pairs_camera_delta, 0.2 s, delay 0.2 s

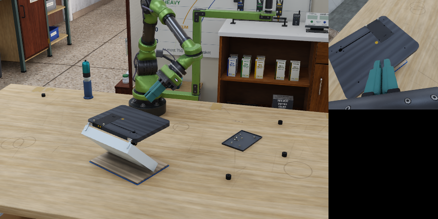R -51 -46 1622, -70 71 6, -34 -41 84, 6. Camera 840, -1 -92 -40

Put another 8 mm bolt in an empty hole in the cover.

position x=-98 y=+16 z=-17 rotation rx=-5.6 ry=-3.6 rz=+12.1 grip=-6
